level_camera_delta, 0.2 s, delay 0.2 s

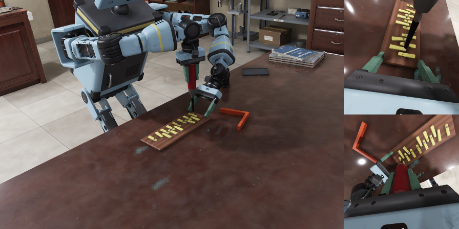R 39 527 1265, -1 100 1, -92 0 -40, 33. L 62 704 1291, -55 64 -53, -69 0 72, 90. Base. Camera 731, -4 48 88, 100 8 0

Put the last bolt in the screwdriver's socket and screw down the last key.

R504503501500500500467 L499505501501500500500
